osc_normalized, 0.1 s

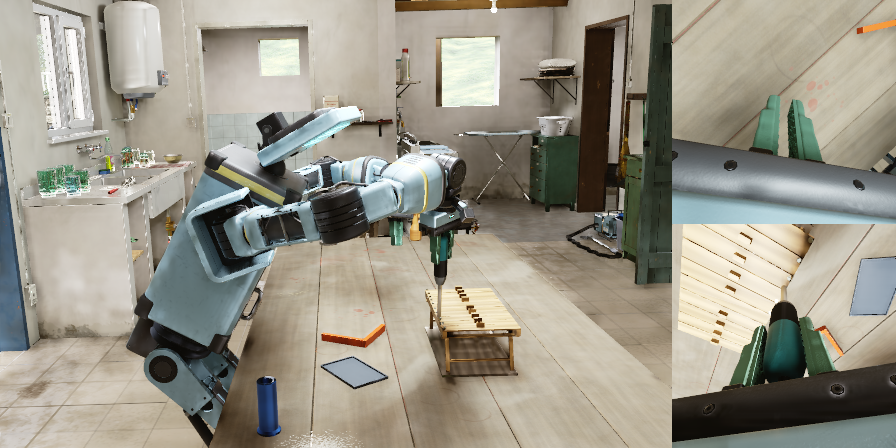R 535 -234 1038, -1 21 -98, -75 -64 -13, 31. L 469 253 959, 0 -34 -94, -77 -60 22, 10. Base. Camera 320 -1681 1416, -2 98 -20, 100 1 -3

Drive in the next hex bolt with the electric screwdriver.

[0.000, -0.050, -0.013, 0.076, 0.005, 0.001, 1.00, 0.000, 0.000, 0.000, 0.000, 0.000, 0.000, 0.82, 0.000, 0.000, 0.000]
